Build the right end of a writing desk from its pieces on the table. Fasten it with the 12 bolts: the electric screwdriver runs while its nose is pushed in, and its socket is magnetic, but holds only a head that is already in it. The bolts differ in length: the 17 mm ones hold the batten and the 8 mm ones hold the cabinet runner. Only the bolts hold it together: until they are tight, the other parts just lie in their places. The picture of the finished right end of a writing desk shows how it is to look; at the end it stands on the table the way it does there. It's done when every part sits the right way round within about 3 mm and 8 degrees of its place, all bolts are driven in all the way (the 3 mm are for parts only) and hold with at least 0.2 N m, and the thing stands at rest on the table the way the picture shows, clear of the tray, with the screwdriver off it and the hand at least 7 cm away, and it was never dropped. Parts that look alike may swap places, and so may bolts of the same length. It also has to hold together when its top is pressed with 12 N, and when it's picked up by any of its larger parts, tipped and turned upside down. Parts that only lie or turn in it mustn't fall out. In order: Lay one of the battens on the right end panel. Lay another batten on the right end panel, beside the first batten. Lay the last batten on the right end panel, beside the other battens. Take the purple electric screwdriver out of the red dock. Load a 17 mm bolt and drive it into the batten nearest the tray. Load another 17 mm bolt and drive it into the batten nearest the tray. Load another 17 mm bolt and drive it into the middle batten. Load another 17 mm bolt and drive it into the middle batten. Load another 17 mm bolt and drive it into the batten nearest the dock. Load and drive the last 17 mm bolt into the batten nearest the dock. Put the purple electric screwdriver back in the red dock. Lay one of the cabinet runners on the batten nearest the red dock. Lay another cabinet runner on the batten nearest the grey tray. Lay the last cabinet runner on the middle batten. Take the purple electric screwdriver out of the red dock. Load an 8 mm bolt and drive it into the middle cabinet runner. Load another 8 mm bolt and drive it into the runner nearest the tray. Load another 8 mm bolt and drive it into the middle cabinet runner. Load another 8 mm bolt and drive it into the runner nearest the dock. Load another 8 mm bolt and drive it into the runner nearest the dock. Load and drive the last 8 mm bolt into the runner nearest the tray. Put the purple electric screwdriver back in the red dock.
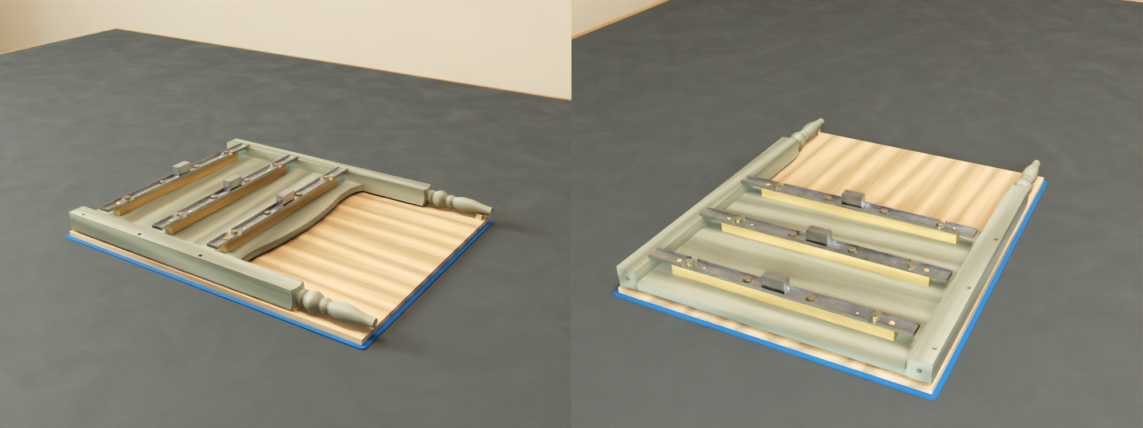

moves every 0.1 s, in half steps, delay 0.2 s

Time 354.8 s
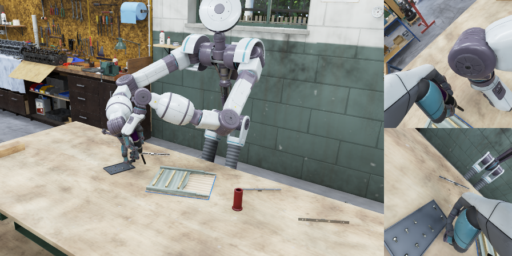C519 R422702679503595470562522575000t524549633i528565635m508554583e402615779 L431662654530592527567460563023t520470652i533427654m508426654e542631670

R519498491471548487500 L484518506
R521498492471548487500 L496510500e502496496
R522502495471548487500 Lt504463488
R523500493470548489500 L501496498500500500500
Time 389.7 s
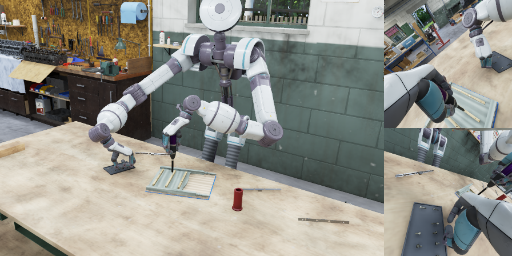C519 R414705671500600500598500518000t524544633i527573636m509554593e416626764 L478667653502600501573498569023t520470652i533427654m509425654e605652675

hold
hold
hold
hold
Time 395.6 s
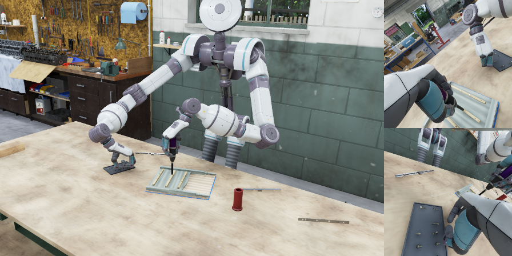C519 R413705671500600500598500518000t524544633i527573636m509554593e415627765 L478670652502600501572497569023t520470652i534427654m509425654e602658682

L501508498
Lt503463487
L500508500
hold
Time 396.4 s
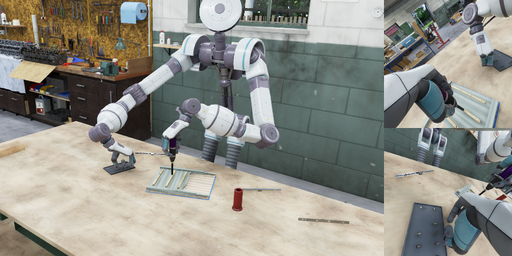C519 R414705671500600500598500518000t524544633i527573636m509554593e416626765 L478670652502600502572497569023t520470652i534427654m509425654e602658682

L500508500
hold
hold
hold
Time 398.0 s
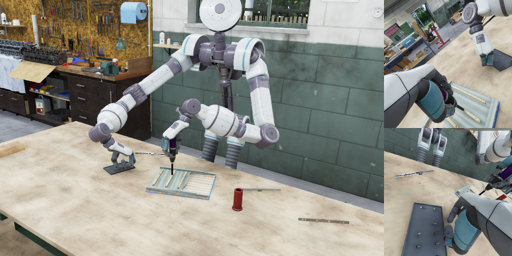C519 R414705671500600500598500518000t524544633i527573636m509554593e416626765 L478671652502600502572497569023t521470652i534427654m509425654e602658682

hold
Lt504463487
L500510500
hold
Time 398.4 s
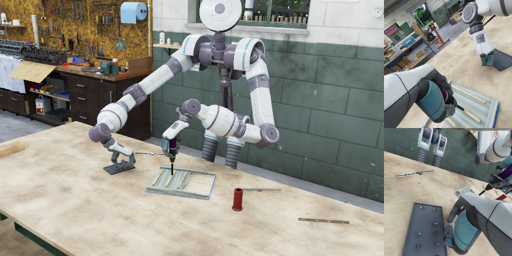C519 R414705671500600500598500518000t524544633i527573636m509554593e416626765 L478671652502600502572497569023t521470652i534427654m509425654e602658682

L502508501
hold
hold
hold
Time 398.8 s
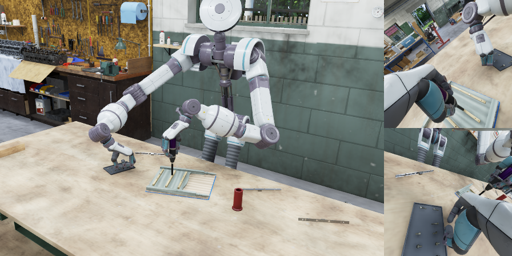C519 R414705671500600500598500518000t524544633i527573636m509554593e416626765 L478671652502600502572497569023t521470652i534427654m509425654e602658682

L500508500
hold
hold
L500508500
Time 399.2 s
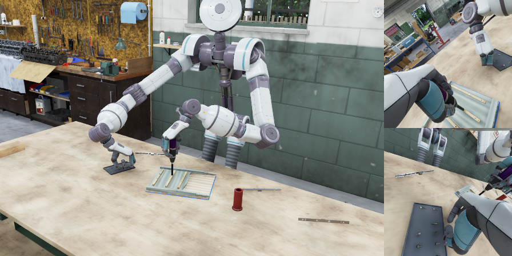C519 R414705671500600500598500518000t524544633i527573636m509554593e416626765 L478671652502600502572497569023t521470652i534427654m509425654e602658682

hold
hold
L501510498
hold
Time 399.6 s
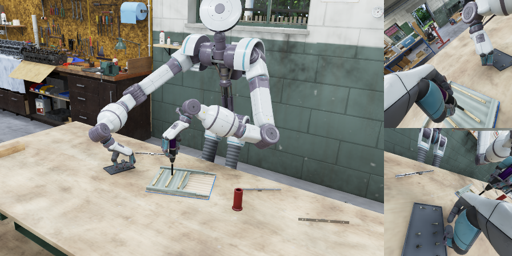C519 R414705671500600500598500518000t524544633i527573636m509554593e416626765 L478672652502600502572497569023t521470652i534427654m509425654e602658682

L500508500
hold
hold
hold
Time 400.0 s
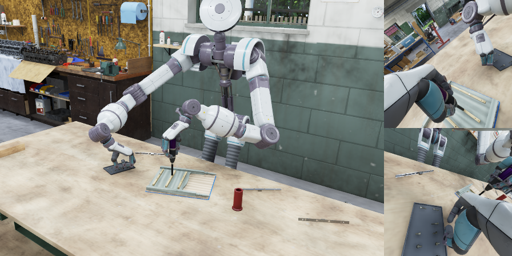C519 R414705671500600500598500518000t524544633i527573636m509554593e416626765 L478672652502600502572497569023t521470652i534427654m509425654e602658682

L502508501
hold
hold
L500508500
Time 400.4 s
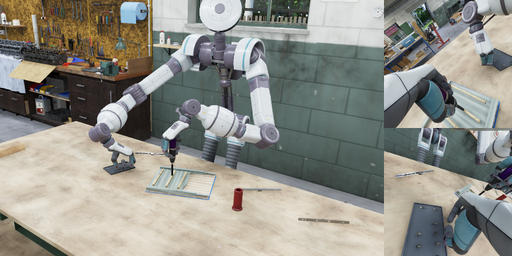C519 R414705671500600500598500518000t524544633i527573636m509554593e416626765 L478672652502600502572497569023t521470652i534427654m509425654e603659682

hold
L500508500
Lt496463487i497516494
hold
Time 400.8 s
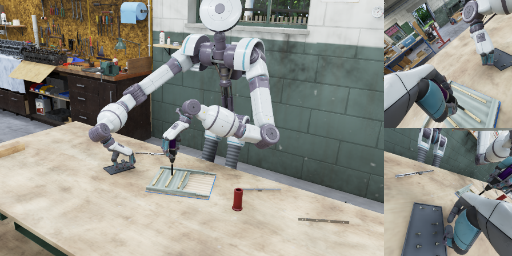C519 R414705671500600500598500518000t524544633i527573636m509554593e416626765 L478672651502600501572497569023t528470653i533425654m509427654e603659682

hold
hold
hold
Lt500463487
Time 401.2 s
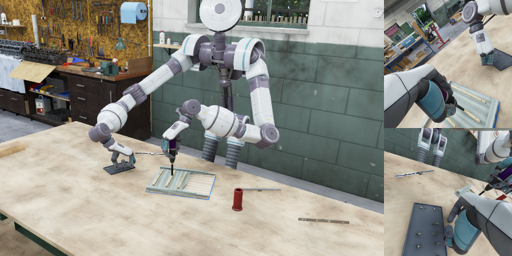C519 R414705671500600500598500518000t524544633i527573636m509554593e416626765 L478672652502600502572497569023t523470652i533426654m509426654e603659682

L500502500
L500494500
L500488500t500463487i498515495
L502486501
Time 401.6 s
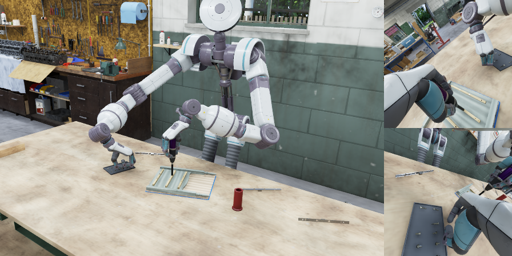C519 R414705671500600500598500518000t524544633i527573636m509554593e416627765 L478671652502600502572497569023t522470652i533426654m509425654e602658682

L500484500
hold
hold
hold
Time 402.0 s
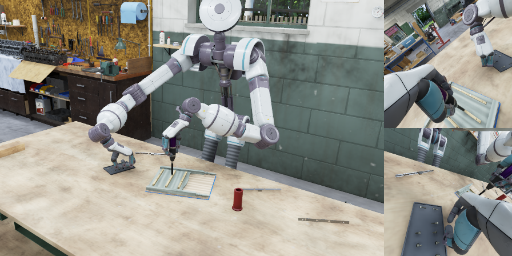C519 R413705671500600500598500518000t524544633i527573636m509554593e415626765 L478669651502600502572497569023t521470652i533427654m509425655e602658681

hold
hold
hold
L502498501
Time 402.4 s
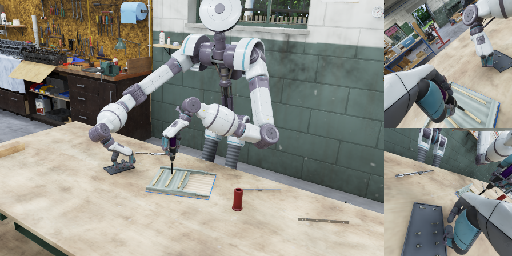C519 R413705671500600500598500518000t524544633i527573636m509554593e415626765 L478669652502600502572497569023t521470652i533427654m509425655e602658682

hold
hold
hold
hold
hold
hold
hold
hold
hold
Lt503463487
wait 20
Lt504463487
hold
hold
hold
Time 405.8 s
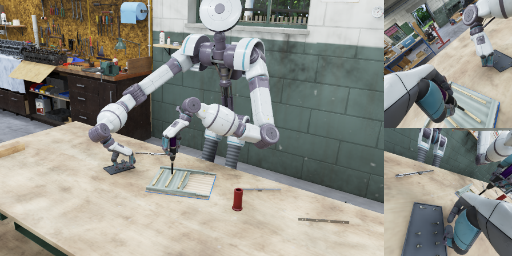C519 R413705671500600500598500518000t524544633i527573636m509554593e416626765 L478669652502600502572497569023t521470652i534427654m509425655e602658682

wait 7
Li497514494
hold
hold
hold
hold
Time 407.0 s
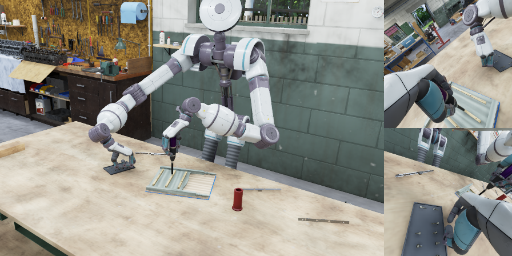C519 R413705671500600500598500518000t524544633i527573636m509554593e416626765 L478669652502600502572497569023t521470652i533426654m509425655e602658682

Lt503463487
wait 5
R499500502t500498500i500502500
R496500509 Li498514495
R493502521
R487506534
R482508540500502500500 Lt502463487
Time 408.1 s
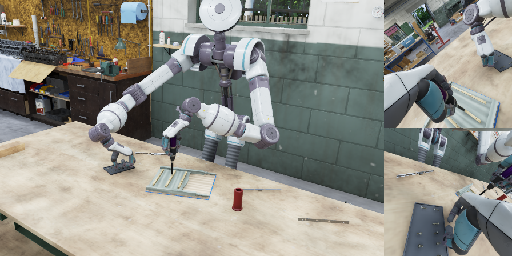C519 R413706673500600500598500518002t524542633i527575636m509554593e415627767 L478669651502600502572497569023t521470652i534427654m509425655e602658682

R484510530
R493512516
R499512506
R499510502
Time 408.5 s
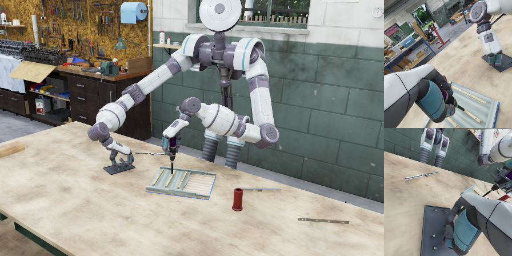C519 R410708679500600500598500517003t524542633i527575636m509554593e412628773 L478669652502600502572497569023t521470652i534427654m509425655e602658682

R500504500
hold
hold
Lm498520490
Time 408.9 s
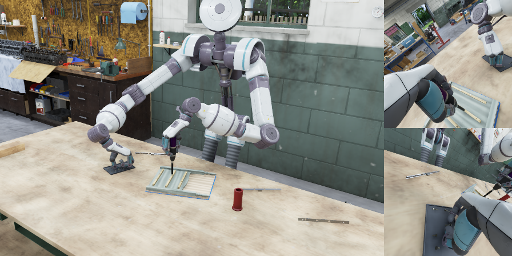C519 R410709679500600500599500517003t524542633i527575636m509554593e413629773 L478669652502600502572497569023t521470652i534427654m509425655e602658682

hold
hold
R500500500
R500502500t500503500i500497500
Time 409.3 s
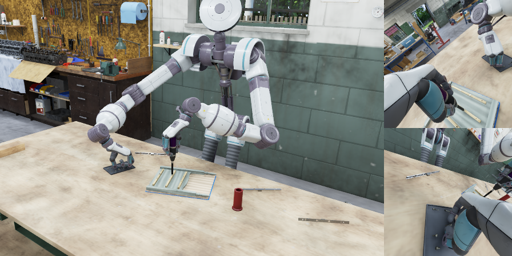C519 R410709679500600500599500517003t524542633i527575636m509554593e413629773 L478669652502600502572497569023t521469652i534427654m507426654e602658682

Rt500506500i500495500
Ri500495500
Rt500504500i500495500
Rt500503500i501495500
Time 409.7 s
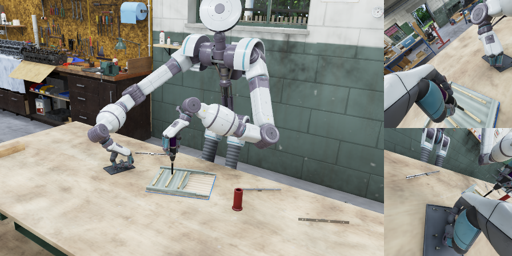C519 R410709679500600500599500517000t524546633i527571636m509554593e413629772 L478669652502600502572497569023t521469652i533427654m507426654e602658682

Rt500503500i501495500
Rt500504500
Rt500501499i500499499
Rt500502498i500497498m500500497
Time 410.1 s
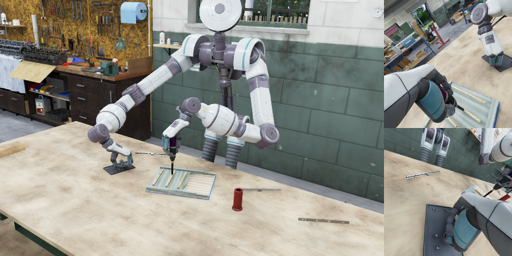C519 R410709679500600500599500517000t524549634i528566636m509554593e413629772 L478669652502600502572497569023t521469652i533427654m507426654e602658682

Rt500502498m500499496
hold
Rm500500496e520528500
Rm500500496
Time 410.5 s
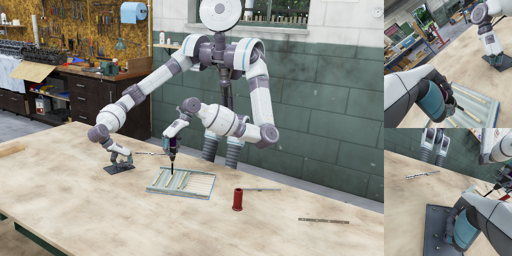C519 R410709679500600500599500517000t524549633i528566635m509554589e413629772 L478669652502600502572497569023t521469652i533427654m507426654e602658682

Rm500500496
R498496499m500500497 L500494500t502464487
R500494500m500501498 L497492501
R504486500497502501500 L495482502
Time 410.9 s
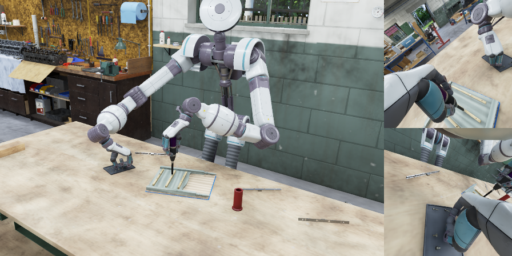C519 R410709679500600500599500517000t524549633i528565635m509554585e415632773 L478669652502600502572497569023t521469652i533427654m507426654e602658682

R510476498495506502500t501503499m500501499 L490468502501500498500
R517476497488512503500 L479452502503500497500
R524478495480520504500 L464438501505500494500t501464487
R533488495471528507500 L447432505509500491500
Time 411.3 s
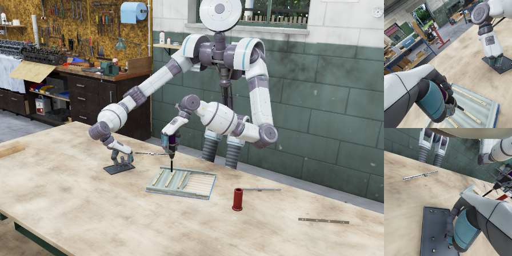C519 R412705678498600496599502513000t524549633i528566635m509555583e413633778 L476663652503600503572496569023t521470652i533427654m507426654e597656679

R539494496464534508500 L435432503509500489500
R544502496459536508500 L425442506512502488500
R545502494456538509500 L417450504513502486500
R544504491456538509500 L412468504514500484500
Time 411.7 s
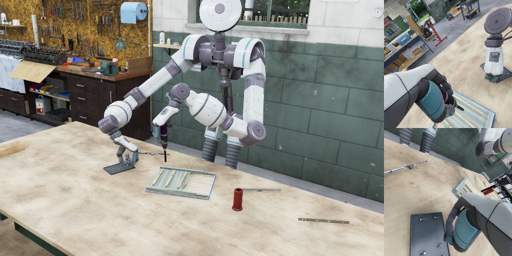C519 R419703676488596474599509488000t524550633i528566635m509555583e412640798 L464650653510599510572486568023t520469652i533427654m507425654e576650673

R544504491456538509500 L408486504514500484500e395444485
R546506490456538511500 L409510507514500484500i497514495e421430471
R546506490456538511500 L414528505513500486500e440420462
R549508489456538511500 L424546503512500488500e452424465
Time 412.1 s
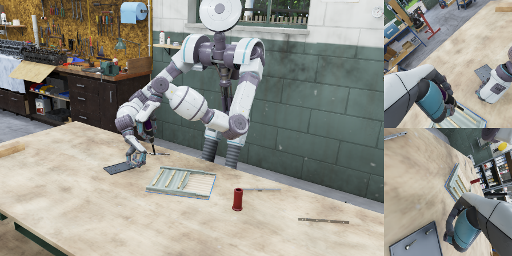C519 R427704673471584453591508459000t524550633i528565635m509555583e418649817 L445647654522595521569469565023t520469652i533427654m507425654e554637669

R547508488456538511500 L431558502510500492500e460430473
R544506489458534510500 L445562501509500495500e466446483
R539504491465530510500 L458556501508500497500
R528506495474524510500 L473546501504498500500
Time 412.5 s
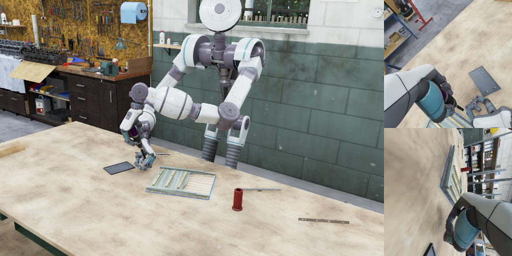C519 R436704670453566441576497435000t524550633i528565635m509555583e438665829 L430659655531591529566458562023t520469652i533427654m507425654e543622663

R519504497481518507500i500498500 L484534502
L493516501
R504502500497504503500
hold
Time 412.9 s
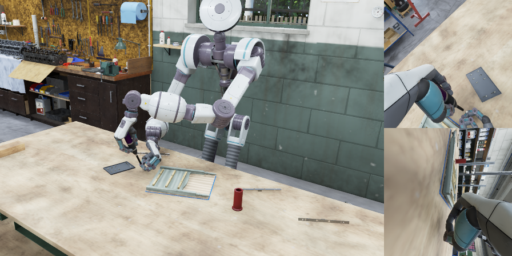C519 R440704669443556440568491427000t524550633i528565635m509555583e456674832 L426666655532590531566456561023t520469652i533427654m507425654e540623666

Li498515494
hold
hold
hold
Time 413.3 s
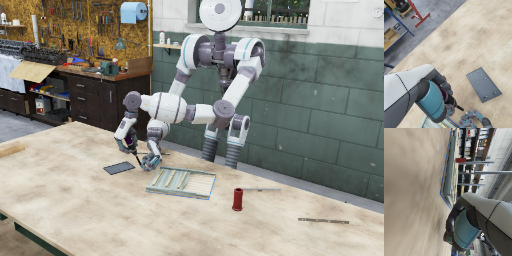C519 R440705669442555440567491427000t524550633i528565635m509555583e459676832 L426666655531590531566456561023t520469652i533427654m507425654e540623666

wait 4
L501502503
L506508507
L509514513
L511518518
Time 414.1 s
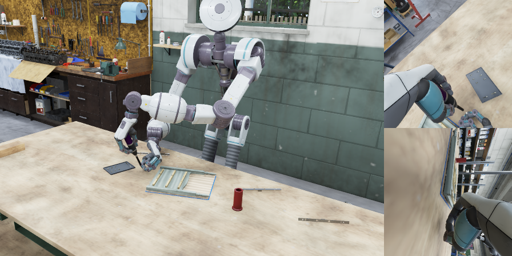C519 R440705669442555440567491427000t524550633i528565635m509555583e459676832 L426667656531590531566456561023t520469652i533427654m507425654e540624666

L510518518
L508516512e509506500
L505510509
L505508504
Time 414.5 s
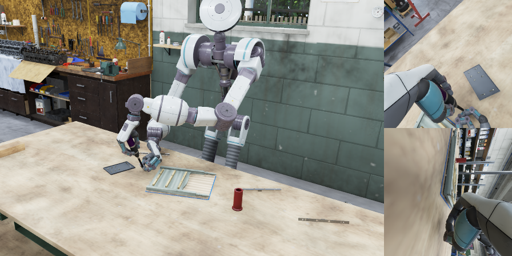C519 R440705669442555440567491427000t524550633i528565635m509555583e459676832 L429672659531590531566457561023t520469652i533427654m507425654e543627667

R501500503 L503508503
L502504501
R500498500
L502500501
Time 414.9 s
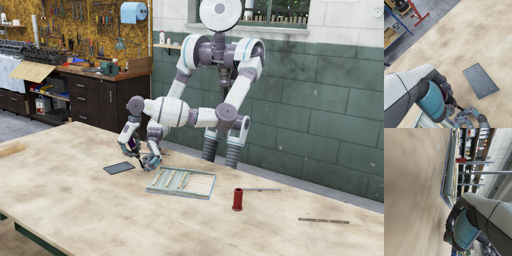C519 R440705669442555440567491427000t524550633i528565636m509555583e459676832 L429673660531590531566456561023t520469652i533427654m507425654e544628667

hold
hold
hold
hold
L500500500
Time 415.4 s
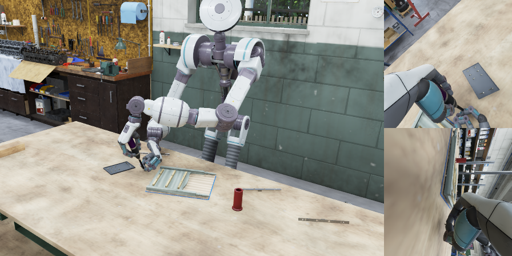C519 R440705669442555440567491427000t525550633i528565636m509555583e459676832 L429673660531590531566457561023t520469652i533427654m507425654e544628667

L498500499500502500500
L500500500505514504500
L502498501509526509500
L504498500511532509500
L505498502511534509500
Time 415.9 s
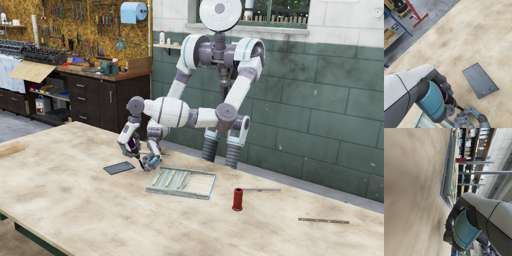C519 R440705669442555440567491427000t525550633i528565636m509555583e459676832 L429674660531590530571457556023t520469652i533427654m507425654e545628666

L502498505512534512500
Rt500502499 L499496508512534512500
L499498508513534510500t503464487
L498498505513534510500
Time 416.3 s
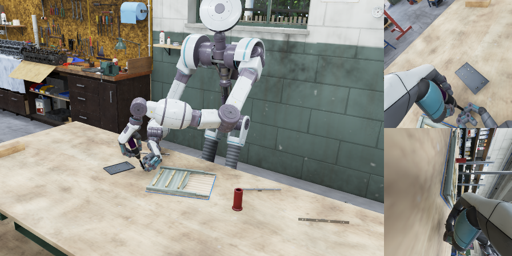C519 R440705669442555440567491427000t525550633i528565636m509555583e459676832 L430674660531590529585460533023t519469652i533427654m507425654e548629666

L497500503513534510500
L497500501513534510500
L499500497513534510500
L502500496513534510500
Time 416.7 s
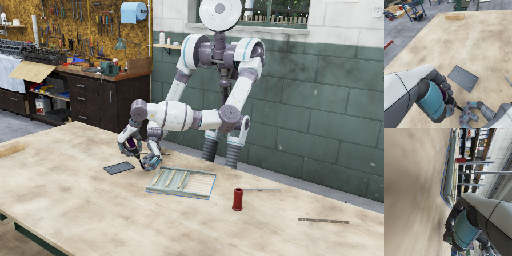C519 R440705669442555440567491427000t525549633i528565636m509555583e459676832 L429673661532591528593464510023t519469652i533427654m507425654e547629666

L503498499512532512500
Ri501497498 L504498500510530511500
L504498502503508503500
L501498503494482493500
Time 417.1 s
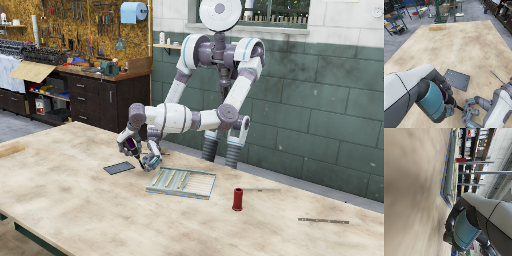C519 R440705669442555440567491427000t525549633i528565636m509555583e459676832 L429674661532591528595472483023t519469652i533427654m507425654e544628667

Rt499503499 L499500502490468489500
L500500500490464489500t504464487
L500500500490464489500
L500500500490464489500
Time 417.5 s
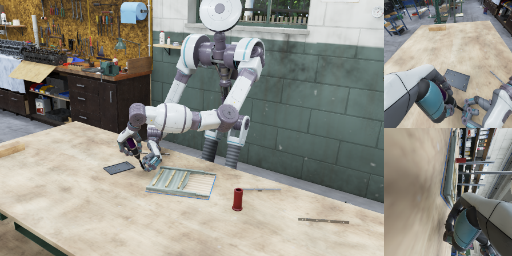C519 R440705669442555440567491427000t525549633i528565635m509555583e459676832 L430674661532590528595469492023t519469652i533427654m507425654e546629667

L500500500488464488500
L500500500488464488500
L502500501489466491500
L502500501490466489500
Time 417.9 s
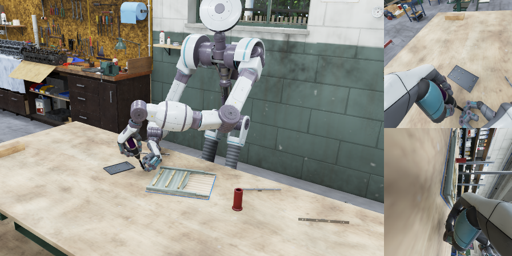C519 R440705669442555440567491427000t525550633i528565635m509555583e459676832 L429674660532590529590462520023t519469652i533427654m507425654e547629666

L500500500490464489500i497515494
L500500500488464488500
Ri500498499 L500500500488464488500
L500500500490468489500
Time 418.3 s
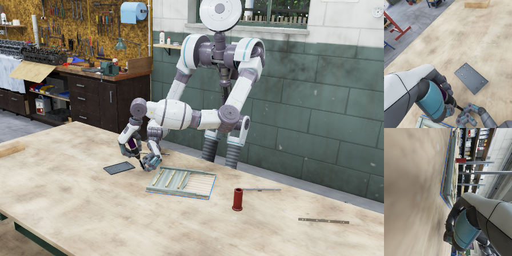C519 R440705669442555440567491427000t524550633i528565635m509555583e459676832 L430674660531590530579458544023t519469652i532427654m507425654e546630667

L502500501497490497500
L501498503505518504500
L501498503511532509500
R498500499 L502500501513534510500
